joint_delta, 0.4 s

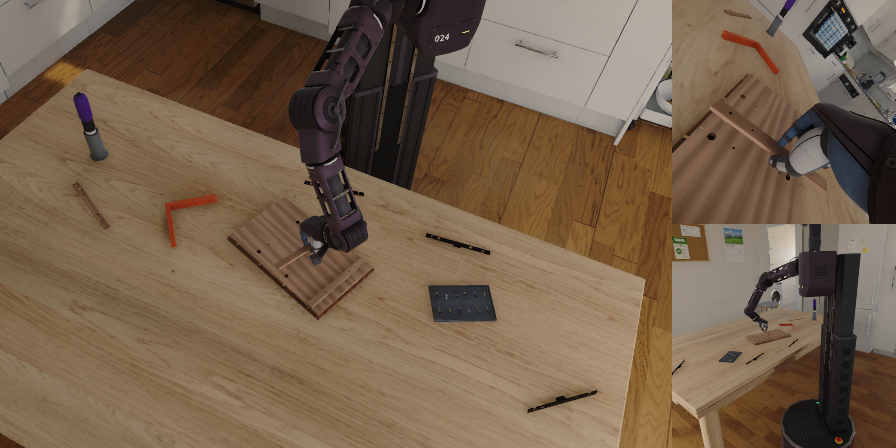R joints 70 53 -131 70 -77 76 2, 293 -420 66, -11 -2 -99, -97 -22 11, 5, tips 13 28 104, 13 52 105, 5 38 55, -8 35 49, -18 34 45. Torso joints 787. Base. Camera 1041 -773 1208, -54 30 -79, 42 90 6

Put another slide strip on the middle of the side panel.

R458458493466462469470495t501506498i501494499r500500500l500500500
